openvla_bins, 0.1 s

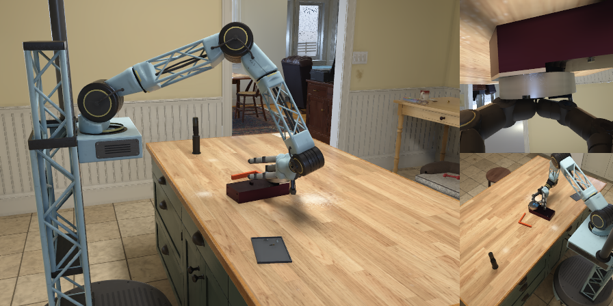R 192 71 1683, -24 16 96, -97 -7 -23, 0, tips 0 -12 158, 30 114 166, 0 9 160, -30 114 166. Camera 1362, 0 -96 -26

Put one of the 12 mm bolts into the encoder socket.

128 128 128 128 128 128 0 128 128 128 128 128 128 128 128 128 128 128 128
